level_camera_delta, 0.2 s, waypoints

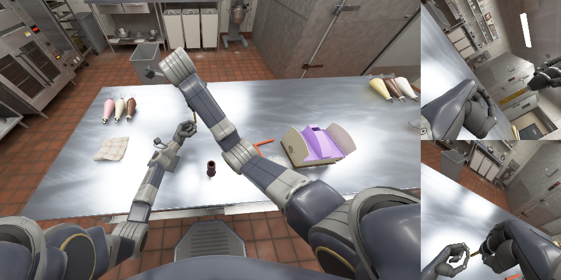R -71 368 460, -1 100 5, 19 -5 98, 27, tips 17 27 124, 23 69 125, 6 69 124, -10 43 56, -22 41 51. L -64 512 469, 94 -21 26, 27 0 -96, 0, tips 19 -38 106, 19 -51 108, 7 -45 65, -10 -42 57, -22 -41 52. Base. Camera 675, 0 80 59, 100 0 0

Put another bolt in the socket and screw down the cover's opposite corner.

R500499500500500500485t502529489i498487497m499485493r500500500l501499501 L500497498500500498501t500496498i501503498m500500500r500500500l500500500 B500500500
